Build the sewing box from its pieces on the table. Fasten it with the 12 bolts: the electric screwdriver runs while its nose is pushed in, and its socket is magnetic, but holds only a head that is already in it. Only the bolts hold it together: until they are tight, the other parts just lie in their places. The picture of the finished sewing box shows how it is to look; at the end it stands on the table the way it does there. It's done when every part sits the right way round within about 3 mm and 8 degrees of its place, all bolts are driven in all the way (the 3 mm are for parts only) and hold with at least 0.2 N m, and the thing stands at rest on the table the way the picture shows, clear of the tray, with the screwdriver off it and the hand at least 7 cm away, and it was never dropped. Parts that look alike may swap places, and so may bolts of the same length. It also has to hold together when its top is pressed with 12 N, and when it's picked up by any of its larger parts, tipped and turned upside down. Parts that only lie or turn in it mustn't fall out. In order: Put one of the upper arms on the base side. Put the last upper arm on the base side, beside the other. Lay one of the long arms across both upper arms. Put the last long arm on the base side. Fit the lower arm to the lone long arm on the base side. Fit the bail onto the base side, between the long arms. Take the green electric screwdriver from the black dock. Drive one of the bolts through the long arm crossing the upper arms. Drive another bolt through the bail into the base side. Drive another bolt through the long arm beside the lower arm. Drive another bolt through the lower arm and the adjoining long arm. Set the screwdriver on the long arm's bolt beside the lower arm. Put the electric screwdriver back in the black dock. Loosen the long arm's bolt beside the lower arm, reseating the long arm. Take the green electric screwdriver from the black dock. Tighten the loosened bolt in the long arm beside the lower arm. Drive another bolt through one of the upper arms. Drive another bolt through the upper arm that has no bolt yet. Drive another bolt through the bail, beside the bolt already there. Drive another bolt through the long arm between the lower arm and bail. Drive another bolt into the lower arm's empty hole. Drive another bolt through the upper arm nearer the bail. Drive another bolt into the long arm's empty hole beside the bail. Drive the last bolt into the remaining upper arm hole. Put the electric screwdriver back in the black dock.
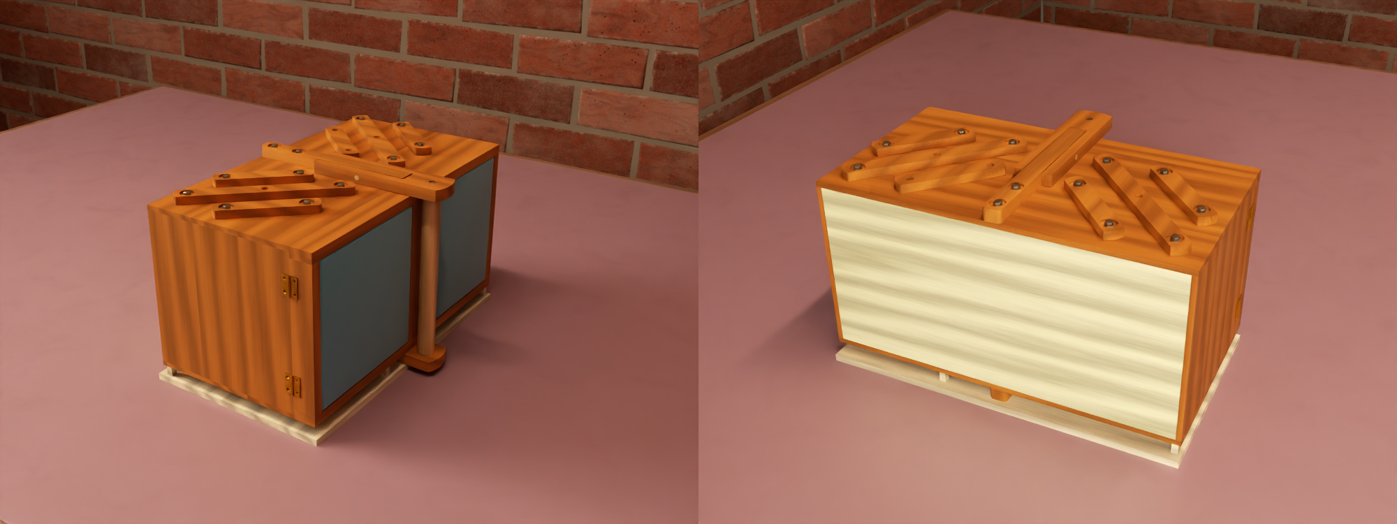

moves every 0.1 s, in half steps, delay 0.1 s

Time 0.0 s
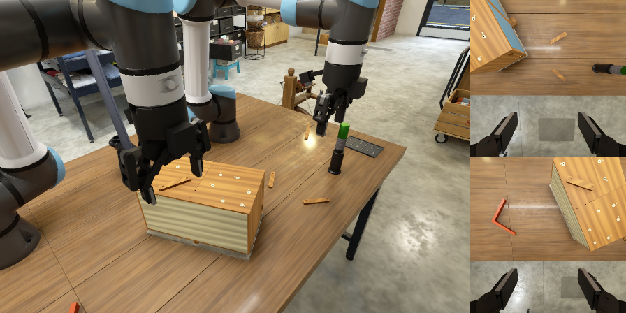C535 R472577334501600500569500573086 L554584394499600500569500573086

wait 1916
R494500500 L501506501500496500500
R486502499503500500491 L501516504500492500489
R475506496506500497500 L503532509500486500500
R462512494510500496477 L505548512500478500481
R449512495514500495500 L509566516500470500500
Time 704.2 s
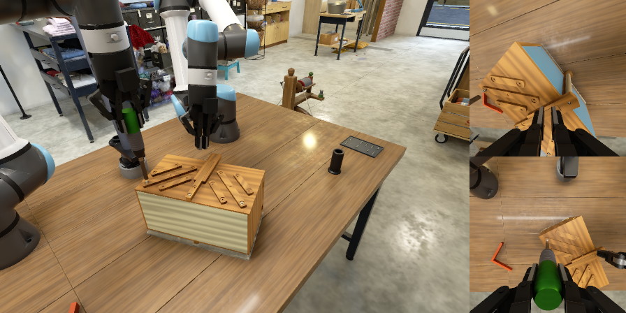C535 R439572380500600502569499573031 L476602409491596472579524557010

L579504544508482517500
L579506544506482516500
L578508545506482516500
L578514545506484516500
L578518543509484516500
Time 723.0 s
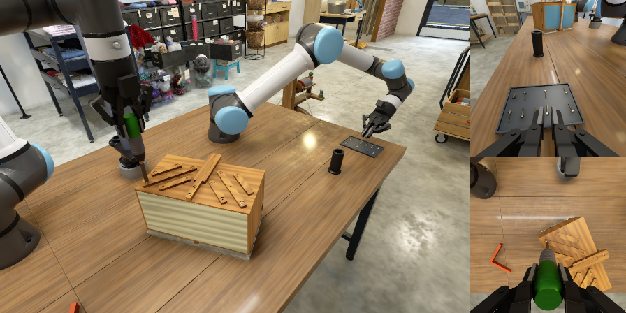C535 R438575381501600500569499573031 L633650498434553447437500578010

hold
R500508497
hold
R500508497
hold
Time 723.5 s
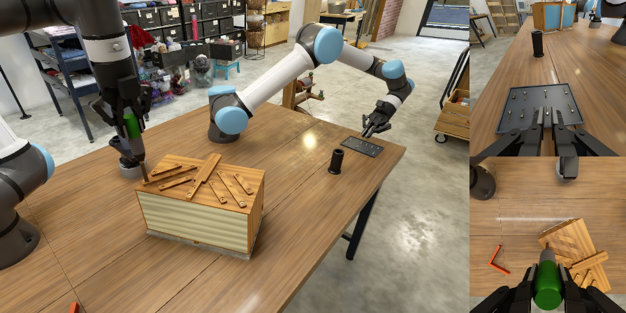C535 R438576382500600503569498573031 L633650498434553447437500578010

R500510497
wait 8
R501512499
hold
hold
R499512499
hold
hold
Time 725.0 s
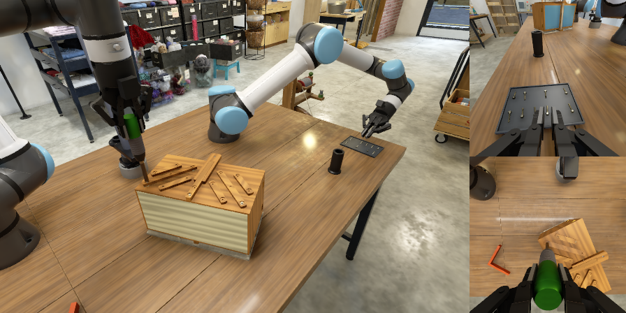C535 R438576382500600503569498573031 L633650498434553447437500578010

R500512497
hold
R500514497
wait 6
R500516497
hold
hold
R501516499
hold
hold
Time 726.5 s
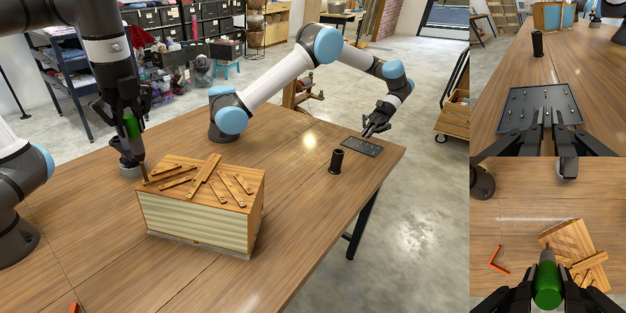C535 R438576382500600503569498573031 L633649498434553447437500578010

R500518497
hold
hold
R499518499
hold
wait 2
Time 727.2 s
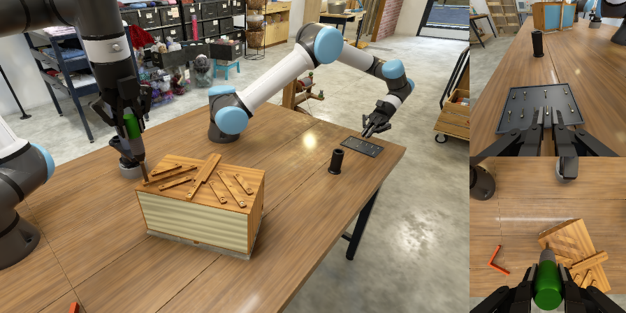C535 R438576382500600503569497573031 L633649498434553447437500578010

hold
R500518497
hold
hold
hold
hold
R500520497
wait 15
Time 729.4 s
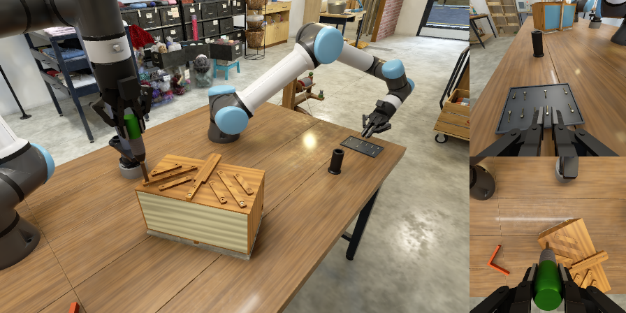C535 R438576382500600503569498573031 L633650498434553447437500578010

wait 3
R499516496
R499512496
R500508497
R499502499
R499498499
R500498497
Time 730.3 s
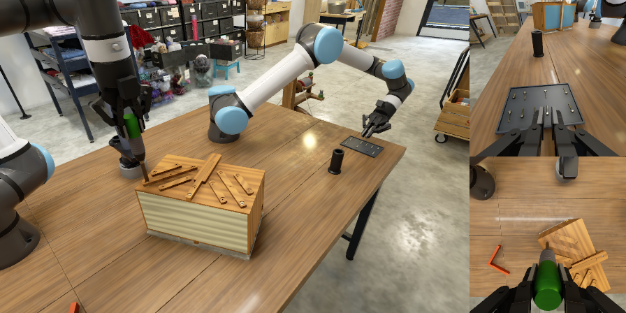C535 R438575382501600503569497573031 L633650498434553447437500578010

R500500497
R500502497
R500504497
hold
R501504499
hold
